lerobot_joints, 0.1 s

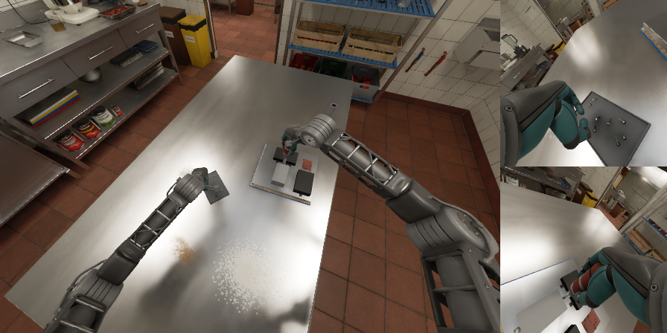R joints 65 37 -67 87 51 -68 37, 652 -152 927, -5 0 -100, 98 21 -5, 27, tips 15 26 124, 25 67 125, 6 69 126, -11 43 56. L joints 20 32 -36 105 10 -76 49, 555 199 794, 2 0 -100, -99 -16 -2, 2, tips 17 -34 107, 18 -59 108, 6 -44 74, -10 -40 66. Torso joints 328. Base. Head 1 58. Camera 228 1 1477, 52 1 -85, 1 -100 0
{"right_j1.pos": 65.4, "right_j2.pos": 36.6, "right_j3.pos": -66.7, "right_j4.pos": 87.4, "right_j5.pos": 51.0, "right_j6.pos": -68.1, "right_j7.pos": 36.6, "right_grip.pos": 28, "right_thumb_x.pos": 15.0, "right_thumb_y.pos": 26.2, "right_thumb_z.pos": 124.3, "right_index_x.pos": 24.5, "right_index_y.pos": 67.3, "right_index_z.pos": 125.2, "right_middle_x.pos": 5.9, "right_middle_y.pos": 68.5, "right_middle_z.pos": 125.6, "right_ring_x.pos": -10.5, "right_ring_y.pos": 43.0, "right_ring_z.pos": 55.7, "left_j1.pos": 20.4, "left_j2.pos": 31.5, "left_j3.pos": -36.1, "left_j4.pos": 104.7, "left_j5.pos": 9.5, "left_j6.pos": -75.7, "left_j7.pos": 49.1, "left_grip.pos": 2, "left_thumb_x.pos": 17.1, "left_thumb_y.pos": -34.4, "left_thumb_z.pos": 106.8, "left_index_x.pos": 18.1, "left_index_y.pos": -59.2, "left_index_z.pos": 108.1, "left_middle_x.pos": 6.1, "left_middle_y.pos": -43.5, "left_middle_z.pos": 74.5, "left_ring_x.pos": -10.0, "left_ring_y.pos": -40.1, "left_ring_z.pos": 66.0, "t1.pos": 328.2, "forward.pos": 0.0, "left.pos": 0.0, "turn_left.pos": 0.0, "pan.pos": 0.7, "tilt.pos": 58.4}

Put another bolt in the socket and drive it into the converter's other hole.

{"right_j1.pos": 65.4, "right_j2.pos": 36.6, "right_j3.pos": -66.7, "right_j4.pos": 87.7, "right_j5.pos": 50.9, "right_j6.pos": -68.2, "right_j7.pos": 36.8, "right_grip.pos": 12, "right_thumb_x.pos": 18.1, "right_thumb_y.pos": 57.1, "right_thumb_z.pos": 112.3, "right_index_x.pos": 21.4, "right_index_y.pos": 51.0, "right_index_z.pos": 119.8, "right_middle_x.pos": 5.4, "right_middle_y.pos": 54.0, "right_middle_z.pos": 119.7, "right_ring_x.pos": -10.5, "right_ring_y.pos": 42.9, "right_ring_z.pos": 55.7, "left_j1.pos": 20.4, "left_j2.pos": 31.5, "left_j3.pos": -36.1, "left_j4.pos": 104.6, "left_j5.pos": 9.5, "left_j6.pos": -75.7, "left_j7.pos": 49.0, "left_grip.pos": 2, "left_thumb_x.pos": 17.2, "left_thumb_y.pos": -34.5, "left_thumb_z.pos": 106.8, "left_index_x.pos": 18.0, "left_index_y.pos": -59.2, "left_index_z.pos": 108.1, "left_middle_x.pos": 6.0, "left_middle_y.pos": -43.6, "left_middle_z.pos": 74.7, "left_ring_x.pos": -10.0, "left_ring_y.pos": -40.2, "left_ring_z.pos": 66.4, "t1.pos": 328.3, "forward.pos": 0.1, "left.pos": 0.0, "turn_left.pos": 0.0, "pan.pos": 0.8, "tilt.pos": 58.5}
